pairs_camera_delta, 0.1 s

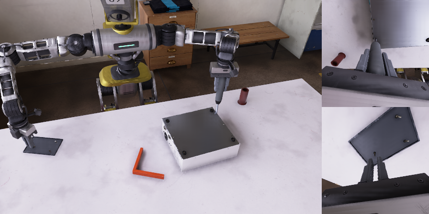R -581 163 1211, 1 76 65, 89 29 -35, 11. L 262 -83 1201, 0 76 65, -100 1 -2, 30. Base. Camera 1710, 0 -76 -65

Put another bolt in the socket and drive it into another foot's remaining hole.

R: position x=+1 y=+0 z=+0 rotation rx=+0.1 ry=+0.0 rz=+0.1 | L: position x=+1 y=+5 z=+4 rotation rx=+0.5 ry=+0.2 rz=-0.3 grip=-30
